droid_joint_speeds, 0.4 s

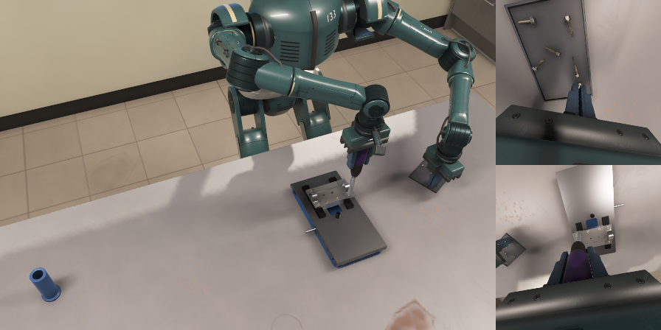R joints 111 11 -111 83 -67 77 -115, 477 -12 206, -1 0 -100, 0 -100 0, 35. L joints 64 47 -79 85 -107 80 132, 499 278 15, 0 -1 -100, 100 7 0, 3. Torso joints 358. Base. Camera 1119 -560 1091, -62 23 -75, 35 94 0

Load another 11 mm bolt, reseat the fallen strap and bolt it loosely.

[0.00, 0.00, 0.00, 0.02, 0.00, 0.00, 0.02, 1.00, 0.00, 0.00, 0.00, 0.00, 0.00, 0.00, 0.00, 1.00, 0.000, 0.000, 0.000, 0.000]
